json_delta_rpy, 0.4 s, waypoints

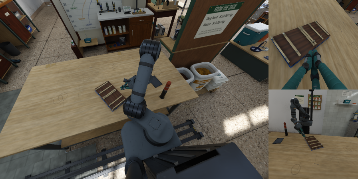R 503 120 84, 37 60 -70, 69 32 65, 5. Base. Camera 8 149 774, 54 -16 -83, -29 -96 0

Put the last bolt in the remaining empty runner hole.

{"arm": {"position": {"x": -10.3, "y": 89.8, "z": -0.8}, "rotation": {"roll": 7.1, "pitch": -24.9, "yaw": 10.5}, "grip": 0.00}}
